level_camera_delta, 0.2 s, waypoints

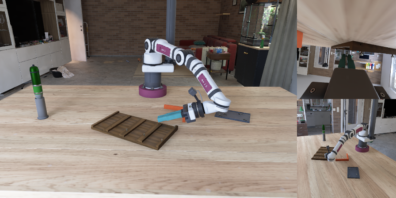R 50 369 784, -94 31 14, -14 1 -99, 6. Camera 410, 0 34 94, 100 0 0

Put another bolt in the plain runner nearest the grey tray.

R500503500500500500499
